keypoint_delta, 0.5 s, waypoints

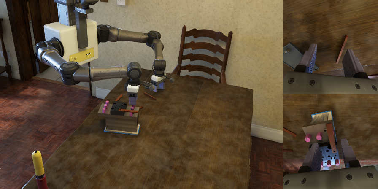R -13 815 1317, 0 100 0, -14 0 -99, 44. L 149 969 1730, 0 100 0, -70 0 -71, 59. Base. Camera 1046, 2 51 86, 100 -4 0

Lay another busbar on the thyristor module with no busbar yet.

R499501500501500499502499499 L464546484522500523478500477 B501500500
